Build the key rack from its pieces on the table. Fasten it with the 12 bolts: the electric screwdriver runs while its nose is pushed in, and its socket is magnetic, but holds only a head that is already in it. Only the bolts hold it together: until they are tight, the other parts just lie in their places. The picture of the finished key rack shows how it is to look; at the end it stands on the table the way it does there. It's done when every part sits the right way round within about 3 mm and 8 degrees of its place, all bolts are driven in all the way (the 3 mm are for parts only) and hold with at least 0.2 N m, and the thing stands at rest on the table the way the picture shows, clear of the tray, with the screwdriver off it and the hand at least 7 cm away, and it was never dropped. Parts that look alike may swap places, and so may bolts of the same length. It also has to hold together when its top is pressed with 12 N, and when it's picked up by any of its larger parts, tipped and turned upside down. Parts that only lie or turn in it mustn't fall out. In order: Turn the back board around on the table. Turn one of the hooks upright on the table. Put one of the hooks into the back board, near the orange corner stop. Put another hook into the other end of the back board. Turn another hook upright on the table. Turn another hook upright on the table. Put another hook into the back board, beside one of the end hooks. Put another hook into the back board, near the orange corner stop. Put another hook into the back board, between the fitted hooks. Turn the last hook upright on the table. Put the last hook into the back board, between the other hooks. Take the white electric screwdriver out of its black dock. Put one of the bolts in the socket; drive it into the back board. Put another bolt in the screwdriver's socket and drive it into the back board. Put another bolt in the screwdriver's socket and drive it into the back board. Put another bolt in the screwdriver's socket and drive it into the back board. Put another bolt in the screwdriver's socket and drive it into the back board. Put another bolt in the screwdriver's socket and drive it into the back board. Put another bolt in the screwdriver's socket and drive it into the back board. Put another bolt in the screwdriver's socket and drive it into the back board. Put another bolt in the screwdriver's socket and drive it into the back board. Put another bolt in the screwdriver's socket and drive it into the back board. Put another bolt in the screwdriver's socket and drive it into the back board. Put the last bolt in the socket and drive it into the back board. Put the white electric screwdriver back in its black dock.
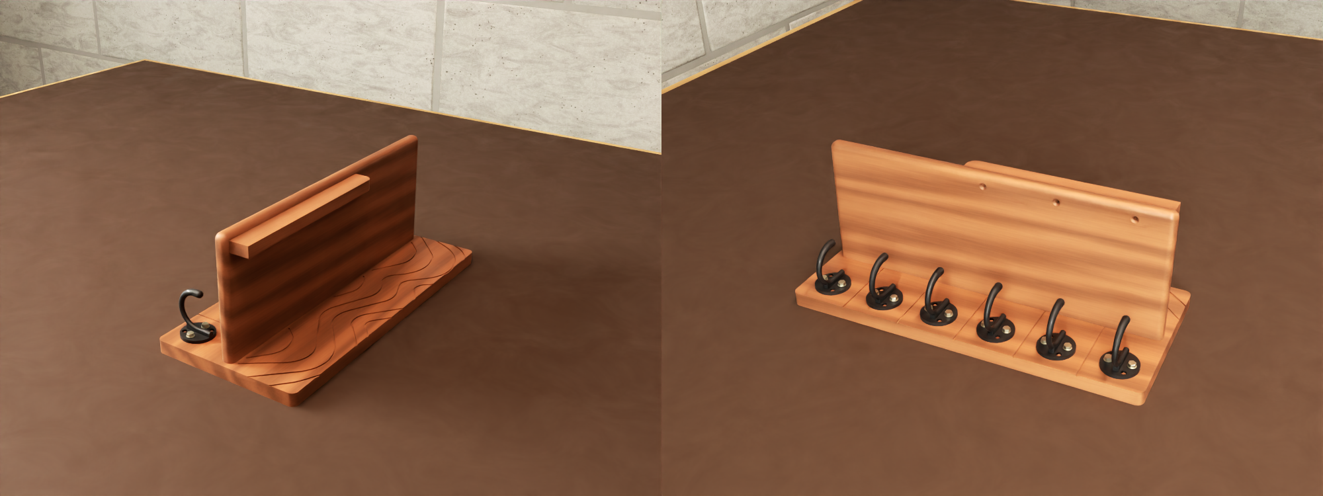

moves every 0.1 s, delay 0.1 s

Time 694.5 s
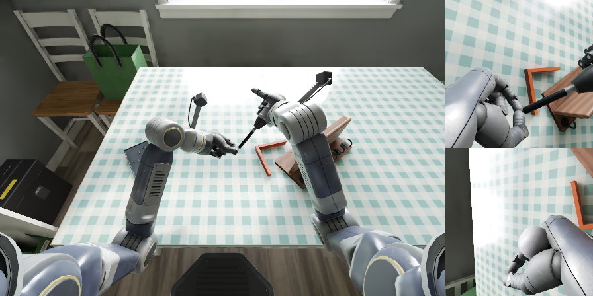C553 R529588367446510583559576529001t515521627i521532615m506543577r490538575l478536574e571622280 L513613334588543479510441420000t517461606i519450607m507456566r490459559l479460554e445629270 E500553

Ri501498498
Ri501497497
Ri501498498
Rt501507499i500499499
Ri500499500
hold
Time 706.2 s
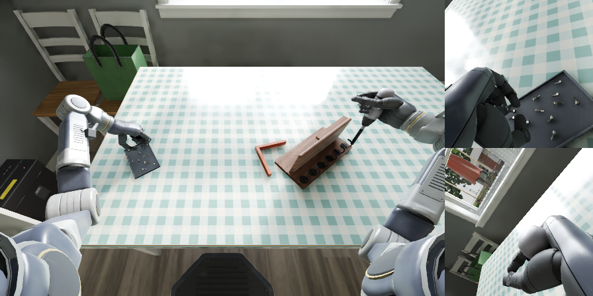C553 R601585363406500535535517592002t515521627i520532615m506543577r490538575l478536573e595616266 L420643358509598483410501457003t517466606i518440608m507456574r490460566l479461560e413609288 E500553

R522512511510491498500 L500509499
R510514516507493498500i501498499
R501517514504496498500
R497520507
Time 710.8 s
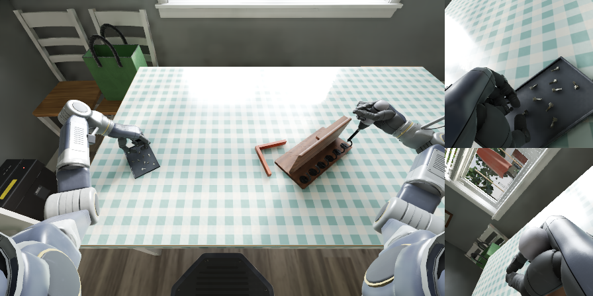C553 R610600369402498521521499598000t514525623i520531617m506542577r490538575l478536573e600606277 L419647358509598485409502459003t517466606i518440608m507456574r490460566l479461560e412609288 E500553

hold
Rt506520494i504484486
Ri504483486
hold
Rt506521494
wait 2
Ri504483486
hold
L499500499500499499500
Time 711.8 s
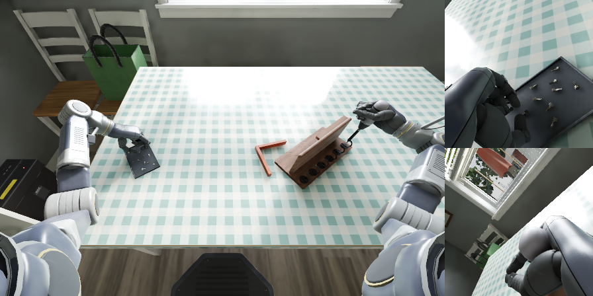C553 R610600369402498521521499598000t515524623i521530616m506542577r490538575l478536573e600606277 L419647358509598485409502459003t517466606i518440608m507456574r490460566l479461560e412609288 E500553

R498501498i504483485 L498501498502495496500
R496504497t507520495 L498502496503492494500
R497504497i504482485 L498503496502494495500
R499502497 L499503498501498498500
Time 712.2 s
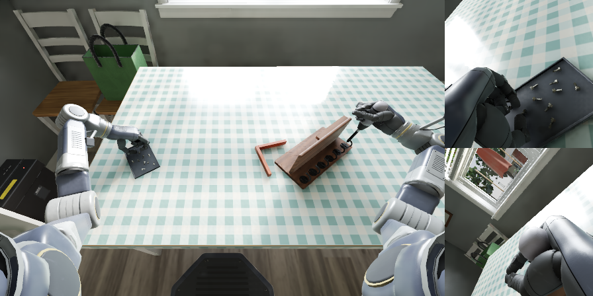C553 R610602368402498521521499598000t515524623i521530616m506542577r490538575l478536573e600606277 L418648358514598488412507454003t517466606i518440608m507456574r490460566l479461560e413611285 E500553

R499501500t506522494 L500503499
R498501502i504484486 L500503499
R498501503t506521494
R499500501i504483485 L500502499t500501501
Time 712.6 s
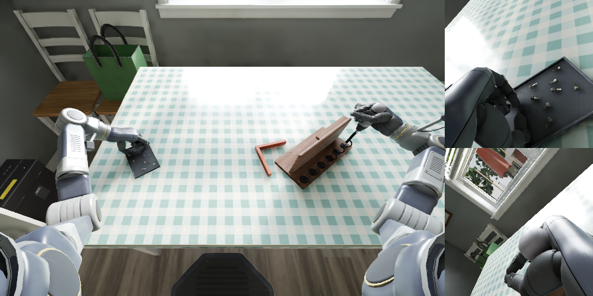C553 R609603369402499521521499598000t515524624i521530616m506542577r490538575l478536573e600606277 L418649358516598489413509452003t517465606i518440608m507456574r490460566l479461560e413612285 E500553

R501500498i504482484
R502501495
R502501496 Lt500502502
hold
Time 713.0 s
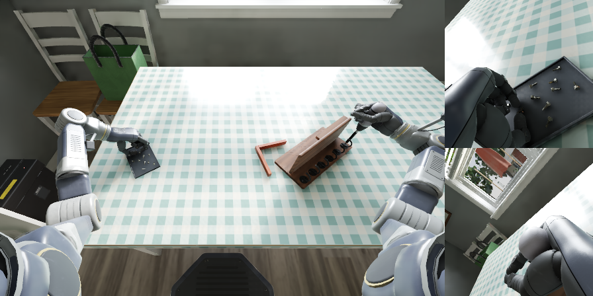C553 R610603369402499521521499598000t515523624i521530616m506542577r490538575l478536573e600606277 L418649358516598489413509452002t518465605i518440608m507456574r490460566l479461560e413612285 E500553

R498501501
R496501503i504482484
hold
R498500500i505481483 Lt500502502
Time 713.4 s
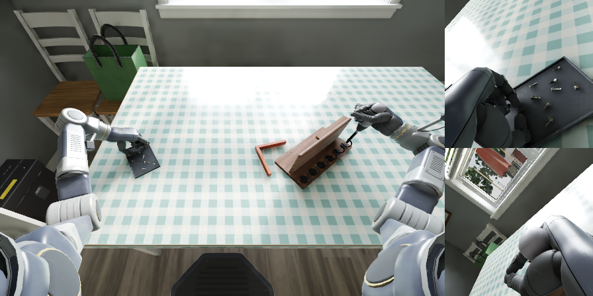C553 R610603369402499521521499598000t515523624i521530616m506542577r490538575l478536573e600606278 L418649358516598489413509452003t518466606i518440608m507456574r490460566l479461560e413612285 E500553

R500500497t507521495 Lt500503502
R501501495
R500501497
R499501500t506522494 Lt499503503
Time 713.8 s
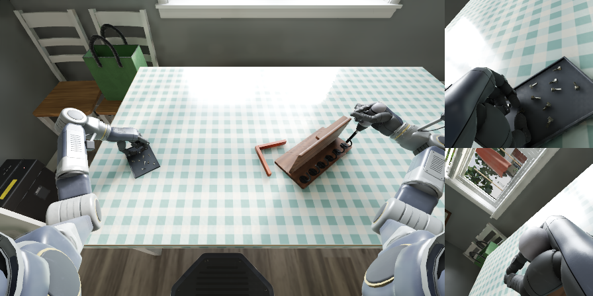C553 R610603369402500521521499598000t516523624i521529615m506542577r490538575l478536573e600606277 L418649358516598489413509452003t518466606i518440608m507456574r490460566l479461560e413612285 E500553

R499501501
R499502501
hold
Ri505481482
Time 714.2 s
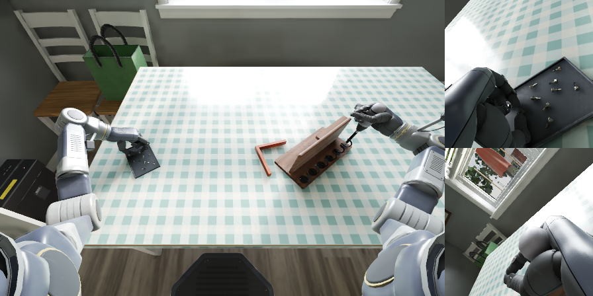C553 R610603369402500521521499598000t516523624i521529615m506542577r490538575l478536573e600606278 L418649358516598489413509452003t517466606i518440608m507456574r490460566l479461560e413612285 E500553

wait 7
Lt500504502
hold
Rt505523494
hold
hold
hold
Lt499503502
hold
Lt499503501
hold
hold
Lt500502501
hold
Lt500502500
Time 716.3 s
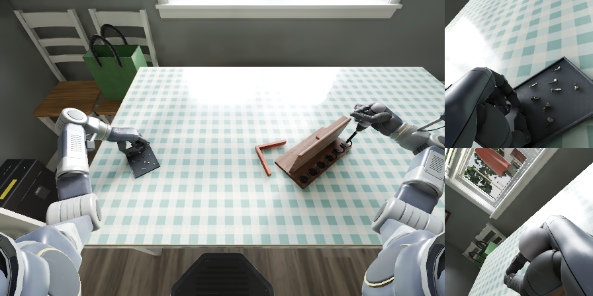C553 R610603369402500521521499598000t515523624i521528615m506542577r490538575l478536573e600606278 L418649358516598489413509452004t517466605i518440608m507456574r490460566l479461560e413612285 E500553

hold
hold
hold
Lt500501500
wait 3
R499500499i504482483
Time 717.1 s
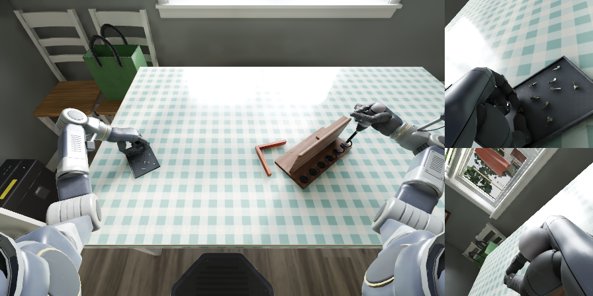C553 R610603369402500521521499598000t515522624i521528615m506542577r490538575l478536573e600606278 L418650358516598489413509452003t518466604i518440608m507456574r490460566l479461560e413612285 E500553

R500498499
R500496499
R499495499
R499494499 Lt500502500
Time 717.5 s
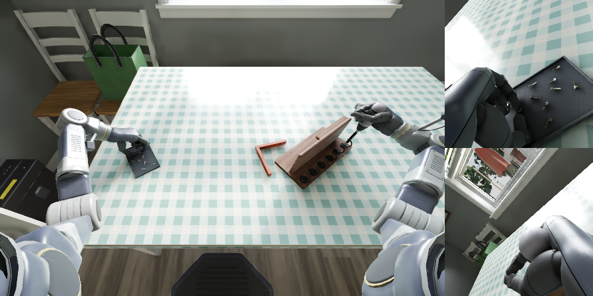C553 R610603369402499521521500598000t515522624i521528615m506542577r490538575l478536573e600606277 L418650358516598489413509452004t518466604i518440608m507456574r490460566l479461560e413612285 E500553

hold
R499497498t506523494 Lt499501501
hold
hold
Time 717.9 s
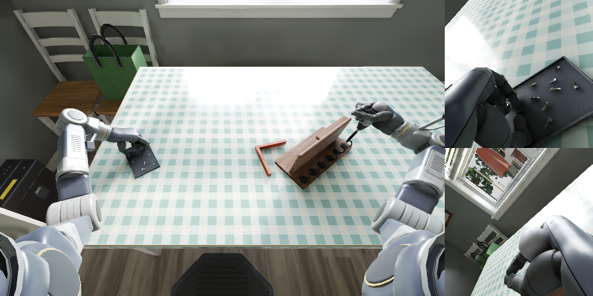C553 R610602369402499521521499598000t515522624i521528615m506542577r490538575l478536573e600606277 L418650358516598489413509452005t517467603i518440608m507456574r490460566l479461560e413612284 E500553

hold
hold
hold
hold
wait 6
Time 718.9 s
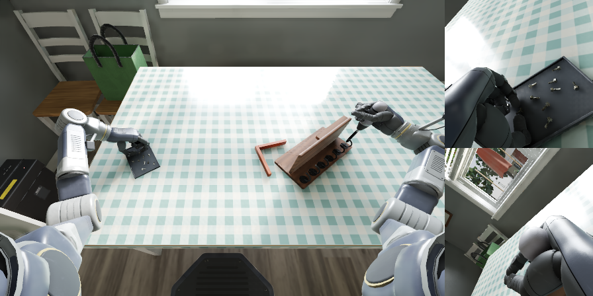C553 R610602369402498521521499598000t515522624i521528614m506542577r490538575l478536573e600606277 L418649358516598489413509452004t517467604i518440608m507456574r490460566l479461560e413612284 E500553

hold
hold
hold
hold
hold
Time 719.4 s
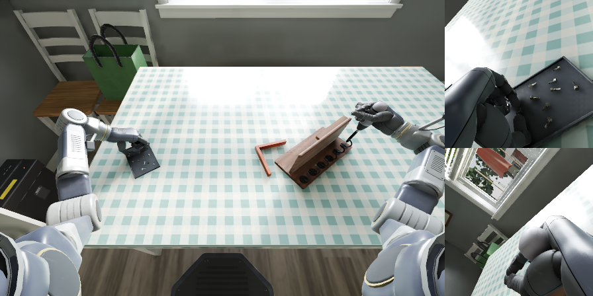C553 R610602369402498521521499598000t515522624i521528614m506542577r490538575l478536573e600606277 L418649358516598489413509452004t517467604i518440608m507456574r490460566l479461560e413612284 E500553

Lt500501500
hold
Lt500501501
hold
Lt500501501
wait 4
R499499499499500498500t507523494
R499500500498500498500
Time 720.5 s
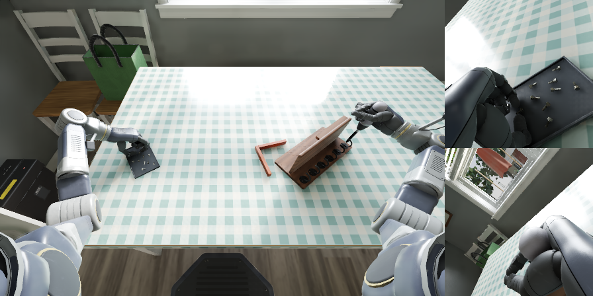C553 R610602369402498521521499598000t515522624i521528614m506542577r490538575l478536573e600606277 L418650358516598489413509452005t517467604i518440608m507456574r490460566l479461560e413612284 E500553

R499500499498500499500
R498500498i504482484
R498501496499500499500
R498501498
